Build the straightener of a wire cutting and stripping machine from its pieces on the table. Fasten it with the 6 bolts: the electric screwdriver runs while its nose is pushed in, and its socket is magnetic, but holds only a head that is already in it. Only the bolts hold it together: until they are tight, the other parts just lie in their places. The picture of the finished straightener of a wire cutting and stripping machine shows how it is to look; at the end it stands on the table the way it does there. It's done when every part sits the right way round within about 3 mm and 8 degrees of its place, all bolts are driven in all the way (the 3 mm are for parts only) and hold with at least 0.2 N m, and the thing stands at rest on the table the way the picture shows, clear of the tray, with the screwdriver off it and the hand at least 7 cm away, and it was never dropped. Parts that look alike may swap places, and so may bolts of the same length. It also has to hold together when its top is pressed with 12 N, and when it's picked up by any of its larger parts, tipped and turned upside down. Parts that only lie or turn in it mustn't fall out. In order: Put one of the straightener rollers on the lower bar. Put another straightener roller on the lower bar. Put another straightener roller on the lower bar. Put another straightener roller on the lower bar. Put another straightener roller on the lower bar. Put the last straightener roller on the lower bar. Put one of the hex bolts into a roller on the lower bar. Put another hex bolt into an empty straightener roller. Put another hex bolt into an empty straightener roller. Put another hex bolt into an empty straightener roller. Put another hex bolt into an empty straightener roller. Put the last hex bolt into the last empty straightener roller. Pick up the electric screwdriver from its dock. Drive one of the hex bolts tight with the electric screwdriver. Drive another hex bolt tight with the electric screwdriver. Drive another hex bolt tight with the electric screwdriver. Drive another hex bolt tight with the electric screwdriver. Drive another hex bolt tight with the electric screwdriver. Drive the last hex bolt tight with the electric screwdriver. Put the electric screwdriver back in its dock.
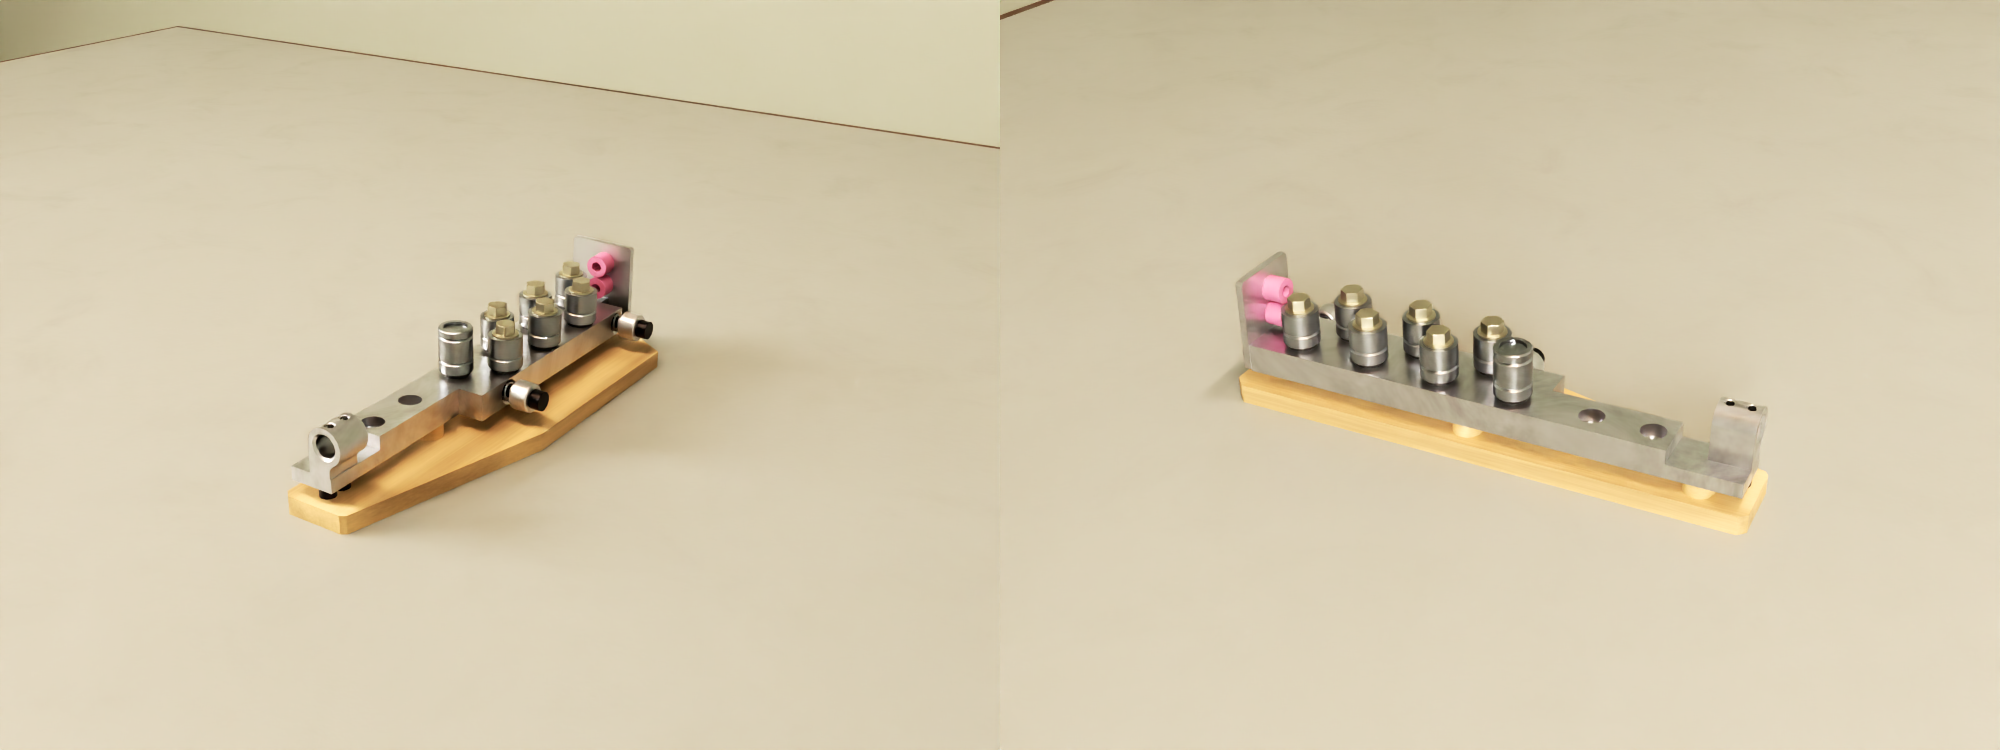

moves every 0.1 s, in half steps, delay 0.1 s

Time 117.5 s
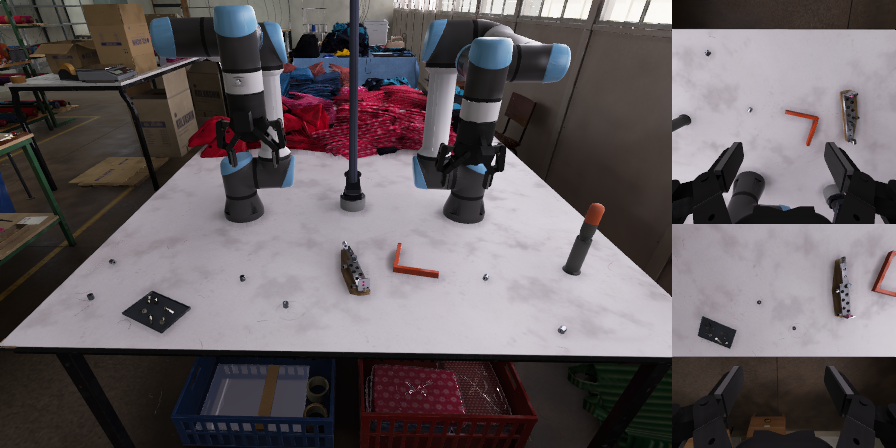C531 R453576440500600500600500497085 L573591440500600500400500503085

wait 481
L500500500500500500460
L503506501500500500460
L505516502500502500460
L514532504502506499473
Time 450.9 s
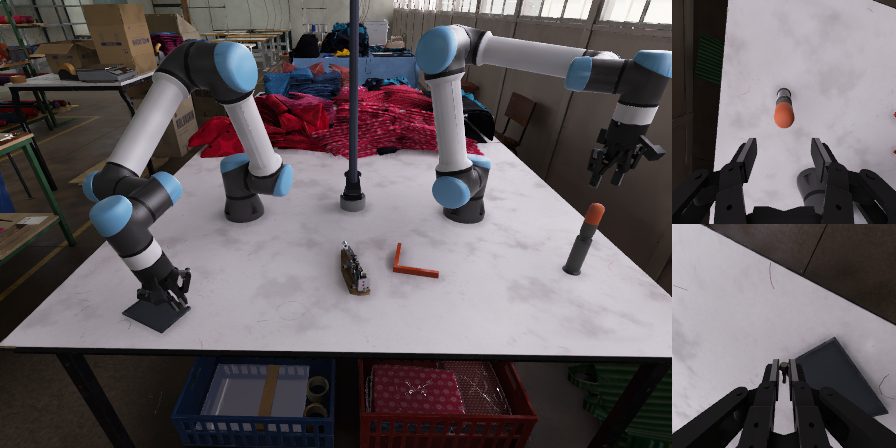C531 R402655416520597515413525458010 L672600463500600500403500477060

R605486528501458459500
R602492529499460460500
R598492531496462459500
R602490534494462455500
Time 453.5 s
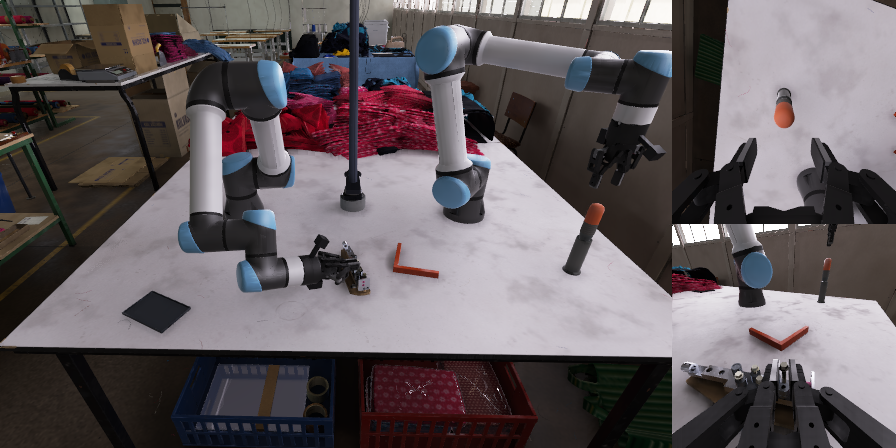C531 R509650446588521542543499410010 L672600463500600500403500477060

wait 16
R500502500
R500506500
R500510500
R500508500
R500506500
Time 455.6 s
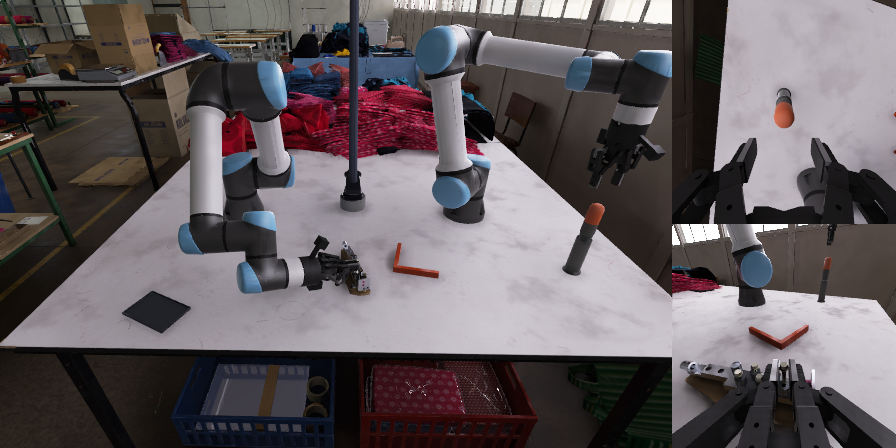C531 R509652446588521542543500410010 L672600463500600500403500477060

hold
R500502500
R500502500
hold
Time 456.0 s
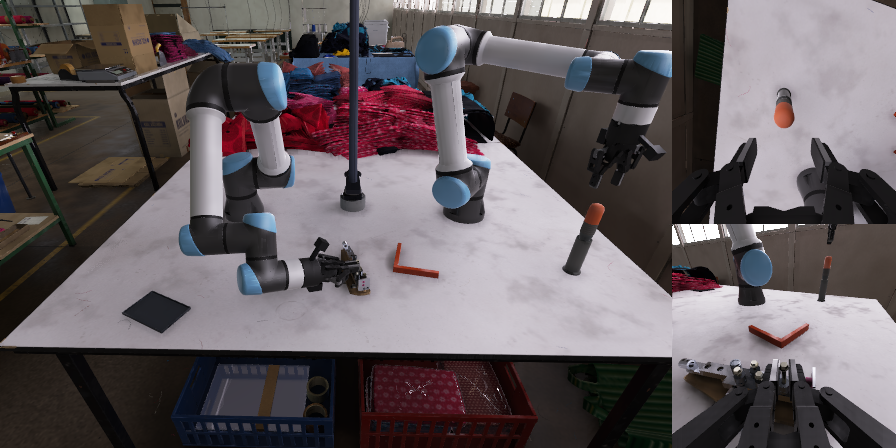C531 R509653446588521542543499410010 L672600463500600500403500477060

R500502500
R500504500
hold
R500504500
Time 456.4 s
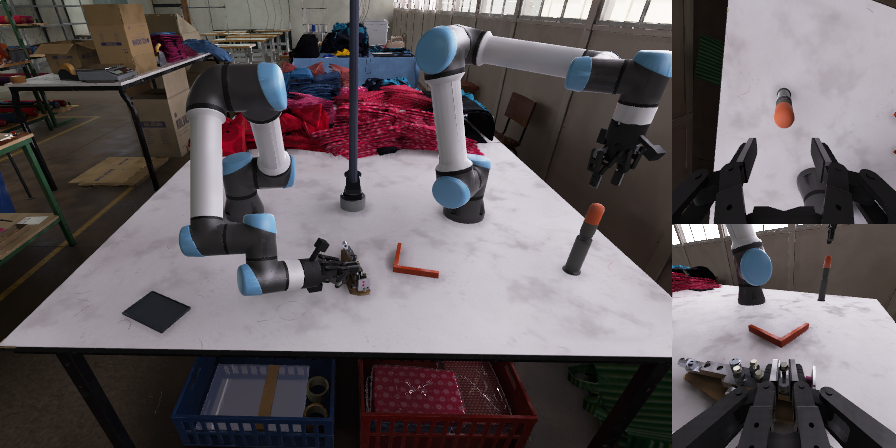C531 R509653446588521542543499410010 L672600463500600500403500477060

R500506500
R500510500
R500510500
R498508501
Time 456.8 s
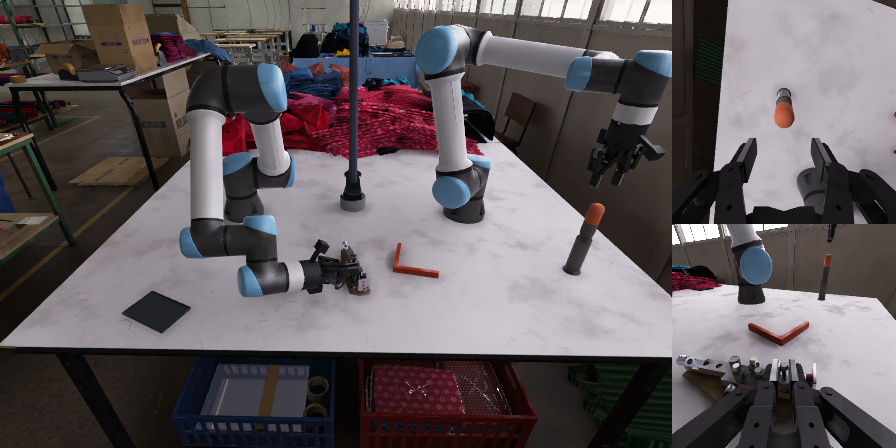C531 R509655446588521542543500410010 L672600463500600500403500477060

R498508501
R500508500
R500506500
hold
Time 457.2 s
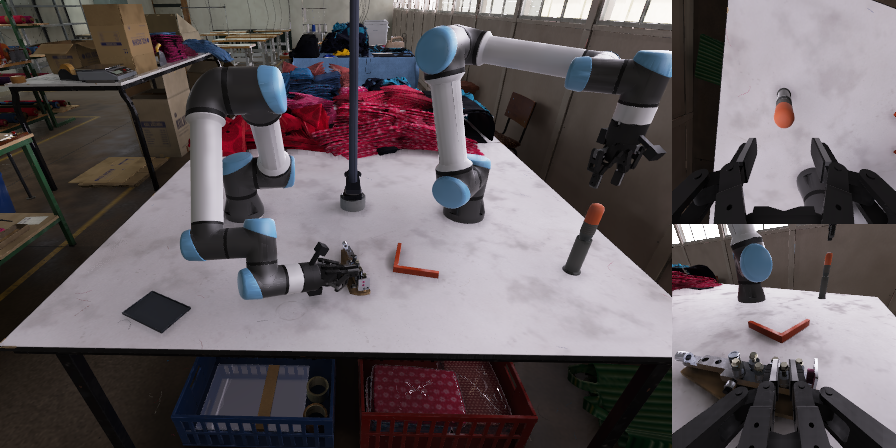C531 R509656446588521542543500410010 L672600463500600500403500477060

R499502498
hold
R500500500
hold
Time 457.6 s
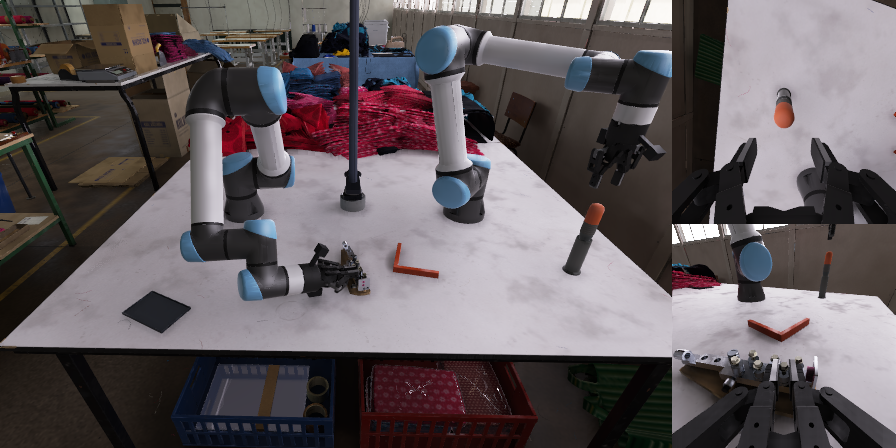C531 R509657446588521542543499410010 L672600463500600500403500477060

hold
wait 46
R500500500500500500506
L502504499
L501512497
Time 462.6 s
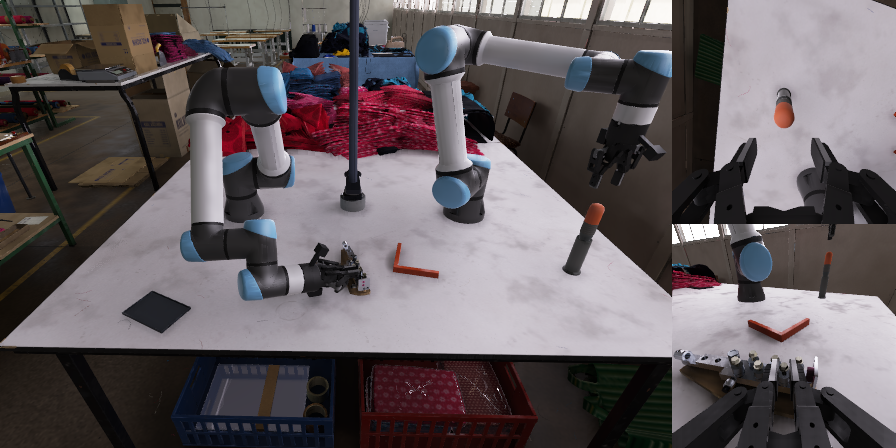C531 R509657446588521542543499410018 L672600463500600500403500477060

R497500499 L502526495
R495500498 L501538493
R492494498 L501554497
R489488497 L502568499
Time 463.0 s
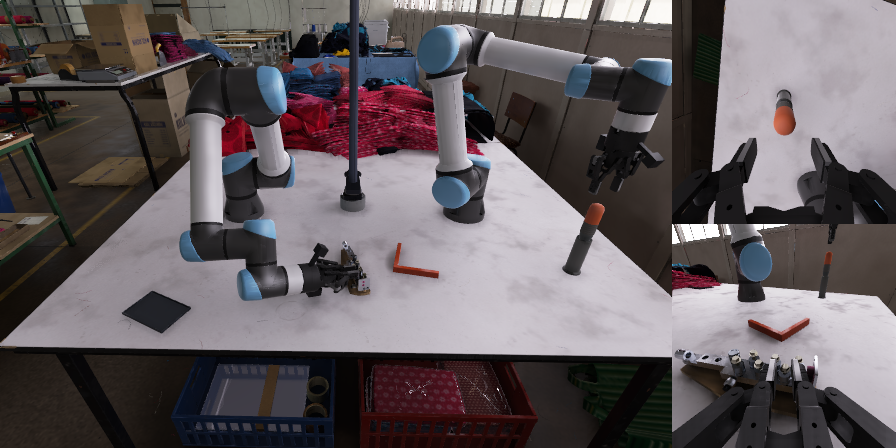C531 R508657446588521542543500410017 L672607462500600500403500477060

R487482493495500498500 L502570499
R485478492486500499500 L502566499
R487482498470500495500 L503552501
R495488503453498493500 L501540502
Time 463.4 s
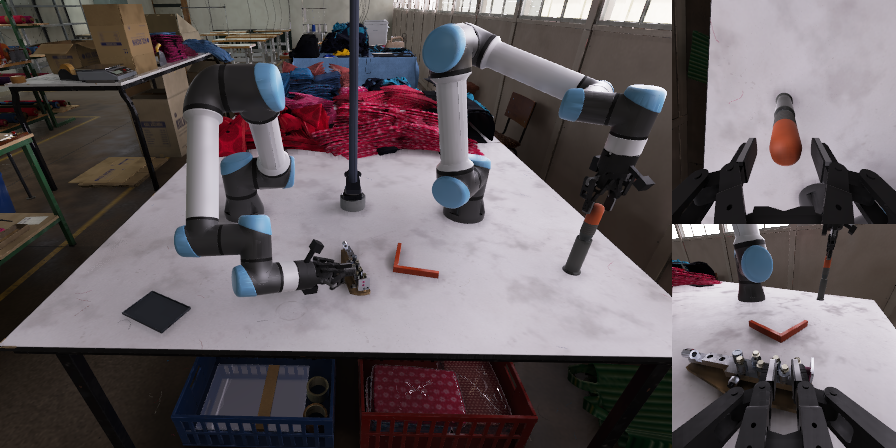C531 R505653444589523540543492410017 L673622462499600500403499477060

R498494510442496493500 L499526503
R498494513437494493483 L499518503500500500460
R499496514435492494500 L500508500500500500460
R501496515435492496500 L500504500500500500460
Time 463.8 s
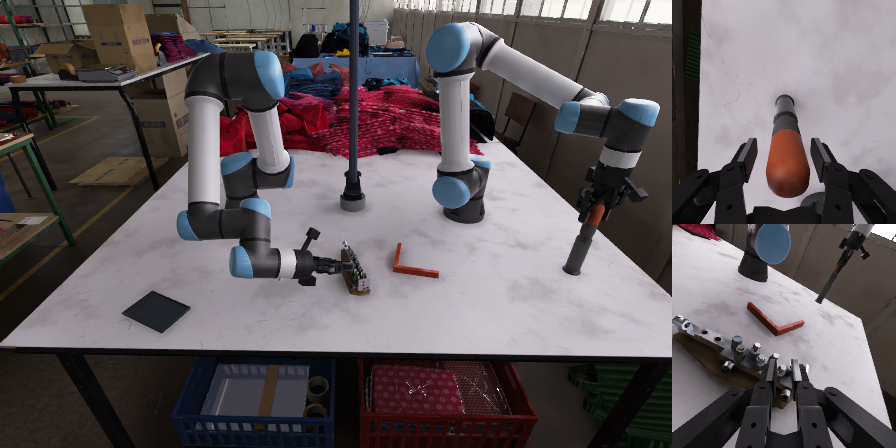C531 R504651446589532533545457421008 L673627462500600500403499477050

R501496515433490497500 L500502500499500498490
R501496515434488499500 L500502500499500498490
R501498515436486503500 L500502500500500500490
R501496515437484504500
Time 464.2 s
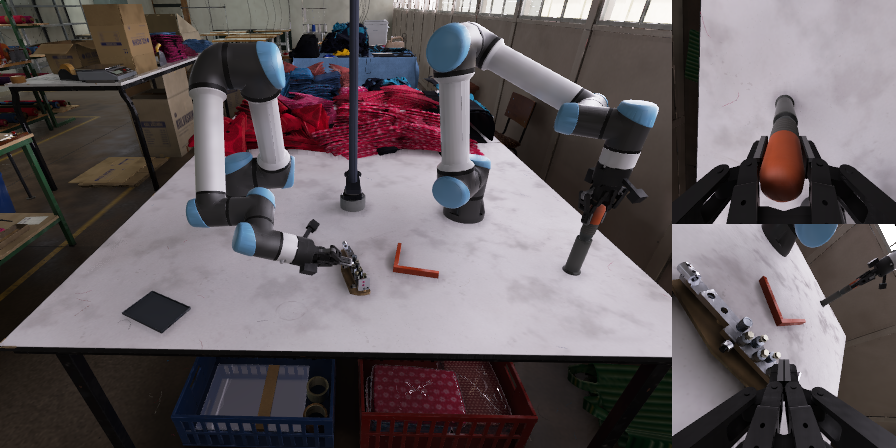C531 R505650450587546519549423460000 L673627462500600500403500477036

R501498515437482504500
R501500515438480506500
R501500515438480508500
R500500516440478511500
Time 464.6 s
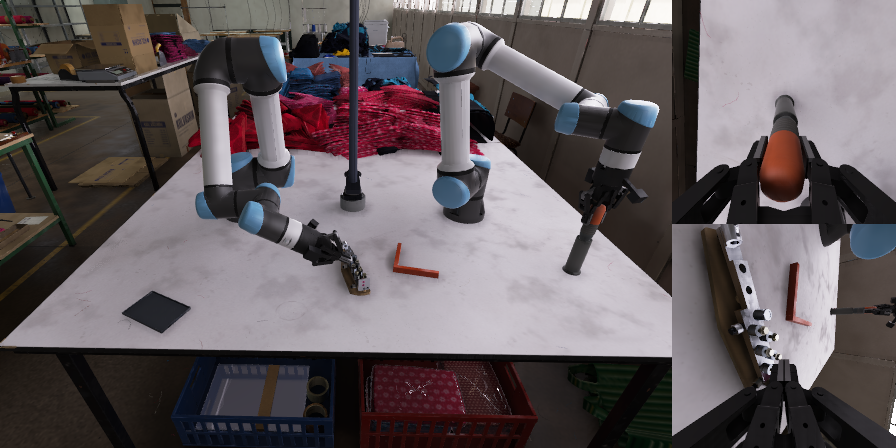C531 R505650453583555509555416501000 L673627462500600500403499477036

R502500517441476513500
R504500516442476515500
R501502515443474517500
R502500517442472519500
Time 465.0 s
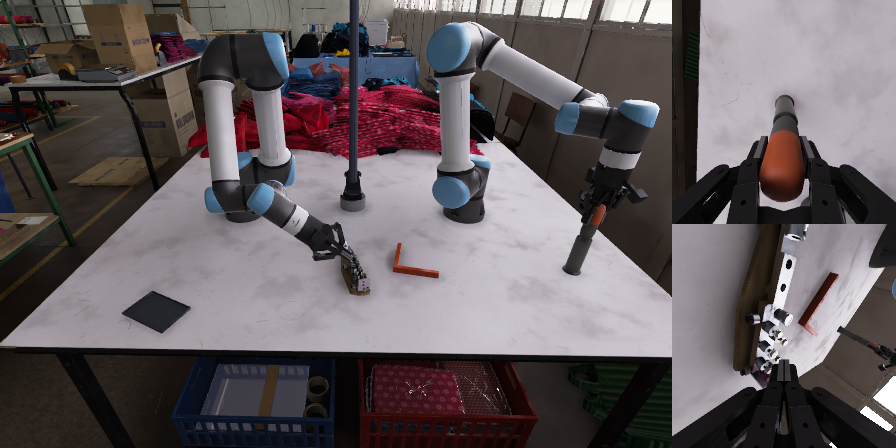C531 R505650457576565494558437551000 L673627462499600500403499477036

R502502517445472520500
R504502516446470522500
R504502516448468526500
R503502514449468527500
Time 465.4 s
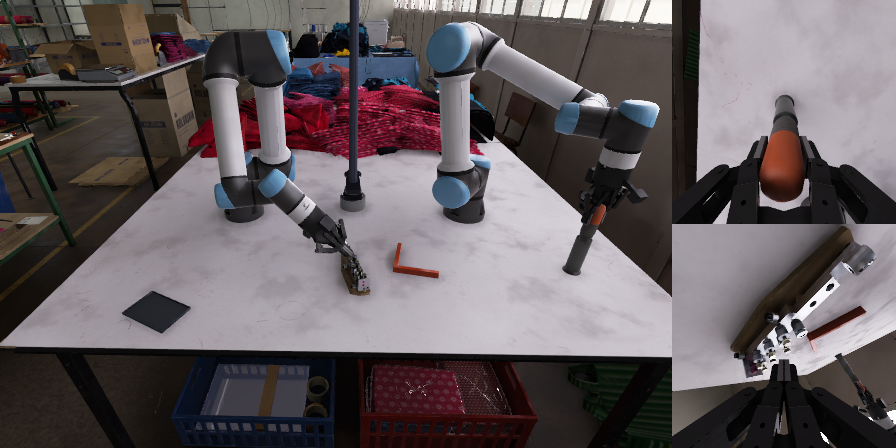C531 R505650460569571483552469580000 L673627462499600500403499477036

R503502514450468529500
R504504516453468532500
R503502514454466533500
R503502514455464535500
